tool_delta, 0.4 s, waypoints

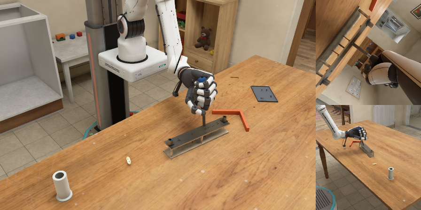R 139 542 809, -30 2 -95, 95 4 -30, 0, tips 49 91 145, 29 58 91, 8 55 93, -14 49 87, -30 47 84. Base. Camera 717, 1 55 84, 100 -1 0

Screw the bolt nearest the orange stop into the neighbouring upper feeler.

R505517512499514485500t500501500i500508493m500510491r498508491l499510484 B500500500
